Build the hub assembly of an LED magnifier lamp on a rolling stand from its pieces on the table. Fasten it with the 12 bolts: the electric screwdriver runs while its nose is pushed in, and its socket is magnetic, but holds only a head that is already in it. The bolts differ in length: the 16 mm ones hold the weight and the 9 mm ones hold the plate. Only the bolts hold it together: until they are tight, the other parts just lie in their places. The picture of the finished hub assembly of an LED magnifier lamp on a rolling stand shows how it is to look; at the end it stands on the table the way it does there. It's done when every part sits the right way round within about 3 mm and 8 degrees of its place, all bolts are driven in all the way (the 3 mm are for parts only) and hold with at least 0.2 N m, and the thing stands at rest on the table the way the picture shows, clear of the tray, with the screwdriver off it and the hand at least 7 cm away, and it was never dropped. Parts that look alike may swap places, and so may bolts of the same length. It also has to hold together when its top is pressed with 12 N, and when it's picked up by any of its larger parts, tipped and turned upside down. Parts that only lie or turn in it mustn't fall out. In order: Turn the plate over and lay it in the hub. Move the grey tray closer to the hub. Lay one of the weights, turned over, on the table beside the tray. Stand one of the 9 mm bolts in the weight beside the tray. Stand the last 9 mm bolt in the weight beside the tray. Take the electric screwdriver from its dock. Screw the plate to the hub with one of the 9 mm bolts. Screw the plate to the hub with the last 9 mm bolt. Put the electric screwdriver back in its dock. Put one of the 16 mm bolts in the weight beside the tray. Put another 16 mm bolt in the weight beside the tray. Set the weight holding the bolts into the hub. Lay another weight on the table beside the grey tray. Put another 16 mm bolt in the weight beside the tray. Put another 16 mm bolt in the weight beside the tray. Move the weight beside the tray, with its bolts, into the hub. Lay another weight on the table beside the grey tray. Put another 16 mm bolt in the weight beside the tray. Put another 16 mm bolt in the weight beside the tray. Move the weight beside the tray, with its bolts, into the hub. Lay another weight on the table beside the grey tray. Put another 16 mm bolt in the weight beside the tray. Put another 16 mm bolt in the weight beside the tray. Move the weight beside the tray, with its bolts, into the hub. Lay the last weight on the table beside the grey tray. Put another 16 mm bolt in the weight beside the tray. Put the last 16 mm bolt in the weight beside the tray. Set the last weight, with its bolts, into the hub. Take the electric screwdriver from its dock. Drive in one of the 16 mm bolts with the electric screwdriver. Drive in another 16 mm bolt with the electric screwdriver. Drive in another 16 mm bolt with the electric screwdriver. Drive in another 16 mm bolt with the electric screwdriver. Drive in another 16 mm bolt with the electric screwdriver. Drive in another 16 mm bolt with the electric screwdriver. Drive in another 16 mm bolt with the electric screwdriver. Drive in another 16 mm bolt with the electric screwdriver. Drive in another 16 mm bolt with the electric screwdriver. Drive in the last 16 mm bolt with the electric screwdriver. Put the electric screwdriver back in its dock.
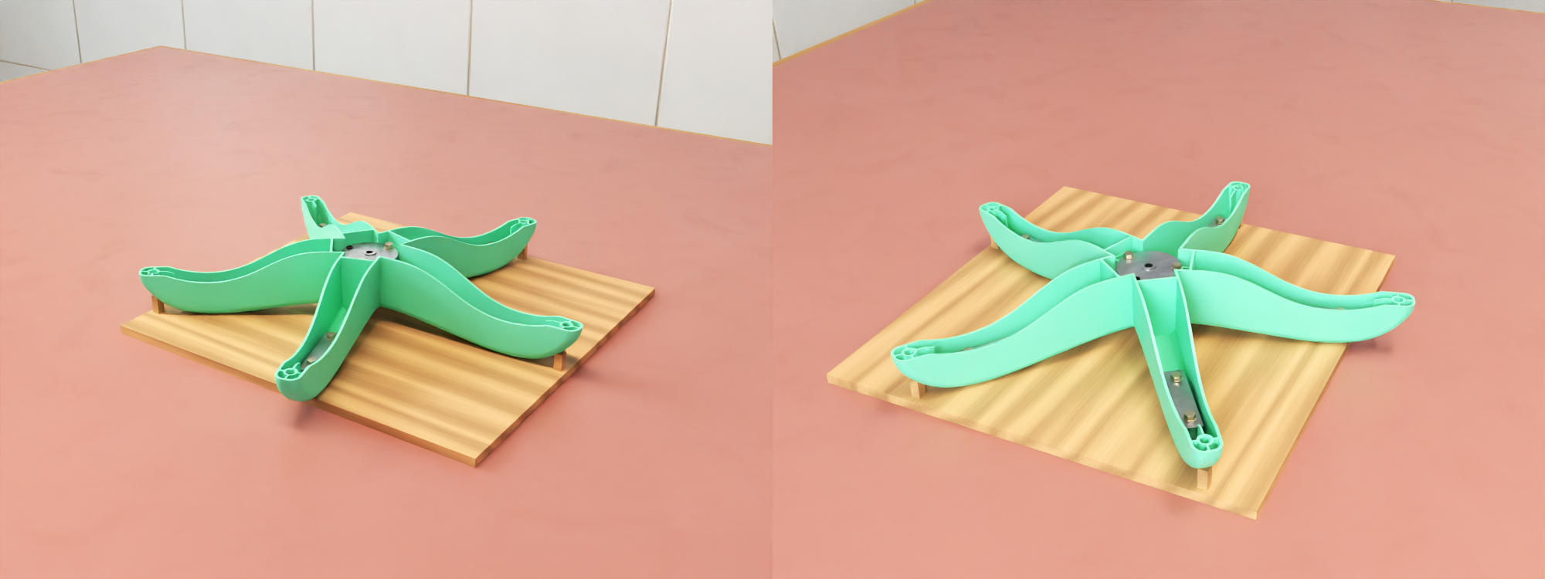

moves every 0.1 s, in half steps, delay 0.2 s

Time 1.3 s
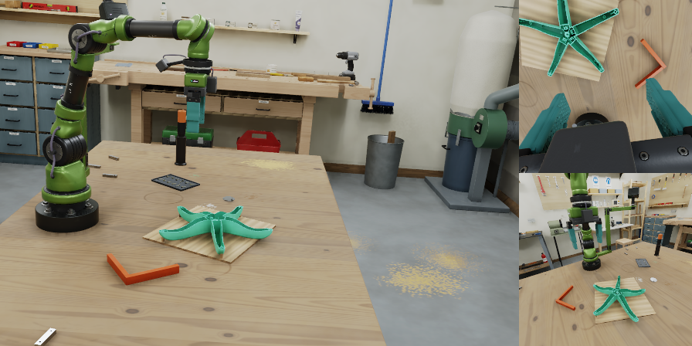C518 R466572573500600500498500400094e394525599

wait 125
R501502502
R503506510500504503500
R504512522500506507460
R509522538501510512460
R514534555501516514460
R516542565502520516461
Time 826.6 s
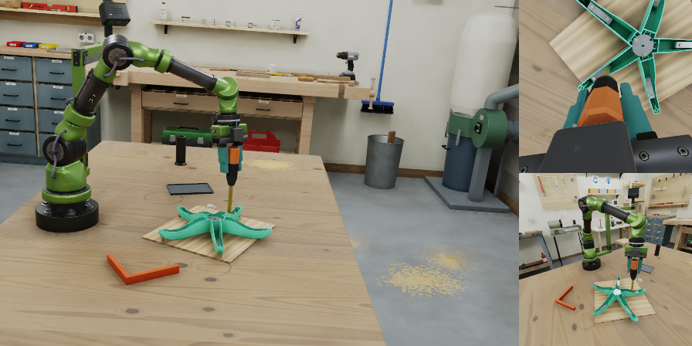C518 R488612618510599486422500437036e412533600

R500508500
R498508501
R497508500
hold
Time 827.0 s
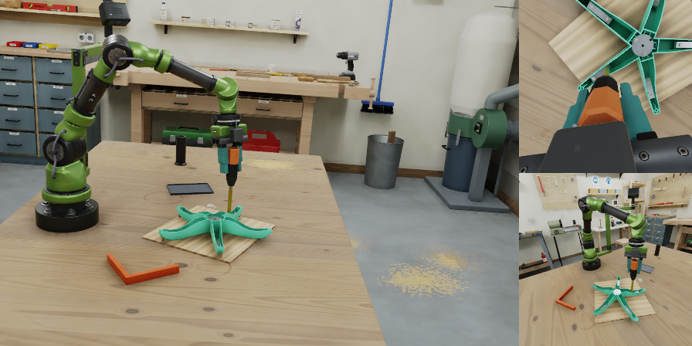C518 R487613618510599486422500437036e412533600

hold
R500508500
hold
hold
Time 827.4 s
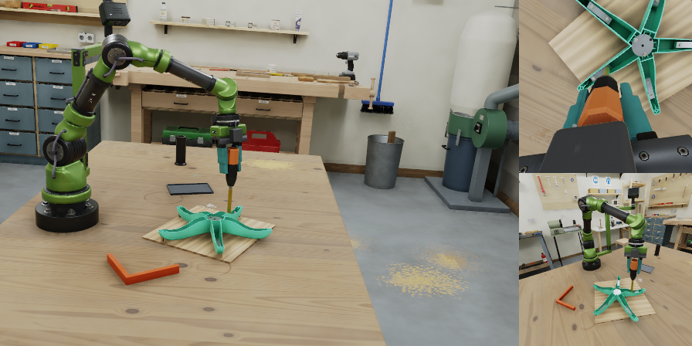C518 R487613618511598486422500437036e411532600

R499510498
hold
hold
R498508501
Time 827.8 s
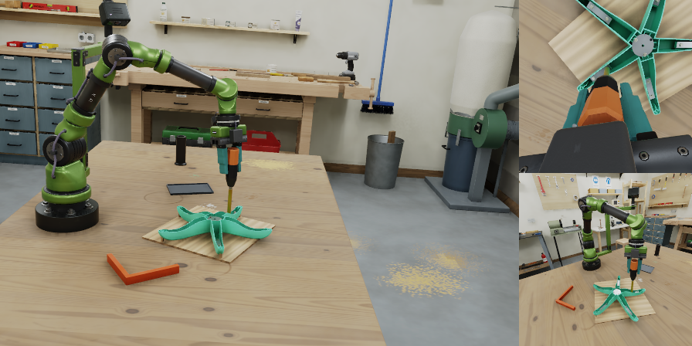C518 R487613618511599487422500437036e412532600

hold
R500508500
R500508500500500500500
hold
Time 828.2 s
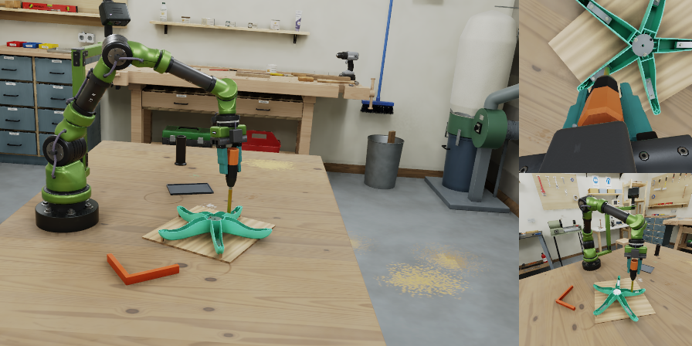C518 R487613618511598486422500437036e412532600

hold
hold
hold
hold
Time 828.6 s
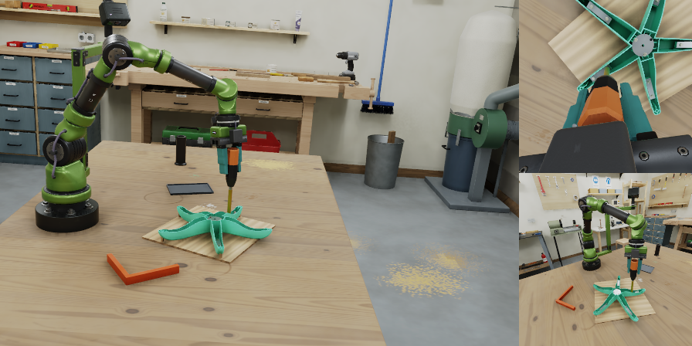C518 R487613618511598486422500437036e412532600

R499508498
hold
hold
R500508500
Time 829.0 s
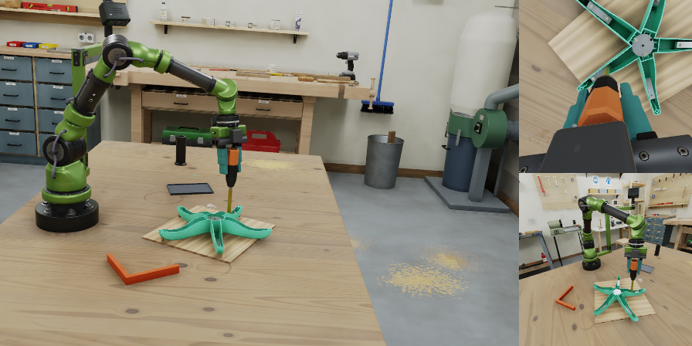C518 R487614618511598486422500437036e412532600

hold
hold
hold
hold
